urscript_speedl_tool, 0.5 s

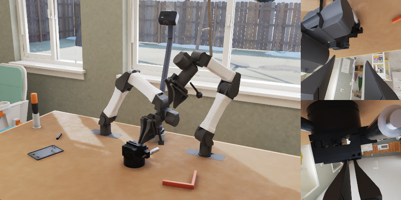R -31 622 1410, -60 33 -72, 77 3 -63, 12. L 115 437 1435, -63 76 -18, 28 1 -96, 64. Camera 728, 1 28 96, 100 -2 0

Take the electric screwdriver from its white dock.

speedl(in_tool([-0.036, -0.001, -0.032, 0.00, -0.01, 0.01]), a=5) # right
rq_move(214) # right
speedl(in_tool([0.000, 0.000, 0.000, 0.00, 0.00, 0.00]), a=5) # left
rq_move(39) # left
